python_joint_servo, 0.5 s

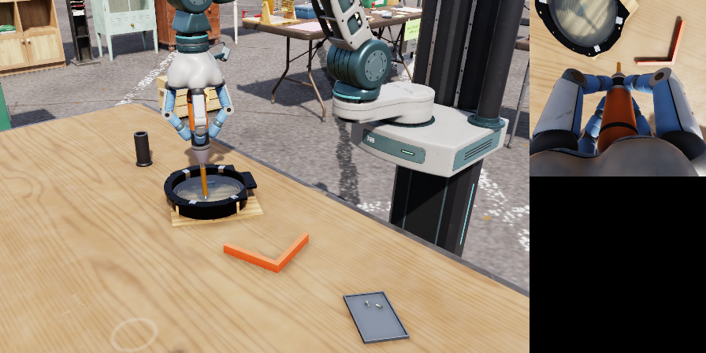R joints 14 -6 24 83 0 73 -68, 639 -97 1008, -1 0 -100, 49 87 0, 28, tips 0 -23 156, 25 0 156, 0 23 157, -22 0 157. Torso joints 581. Base. Camera 1129 654 1354, -59 -67 -45, -75 66 0
arm.servo_j([0.242, -0.104, 0.410, 1.457, -0.002, 1.277, -1.195])
arm.gripper.move(0.028)
arm.move_thumb(0.000, -0.023, 0.156)
arm.move_index(0.025, 0.000, 0.156)
arm.move_middle(0.000, 0.023, 0.157)
arm.move_ring(-0.022, 0.000, 0.157)
torso.move(0.581)
base.move(0.000, 0.000, 0.000)

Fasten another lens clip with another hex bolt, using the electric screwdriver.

arm.servo_j([0.339, -0.125, 0.520, 1.393, 0.006, 1.227, -1.559])
arm.gripper.move(0.013)
arm.move_thumb(-0.002, 0.004, 0.141)
arm.move_index(-0.011, -0.002, 0.133)
arm.move_middle(-0.007, -0.018, 0.129)
arm.move_ring(0.022, -0.002, 0.121)
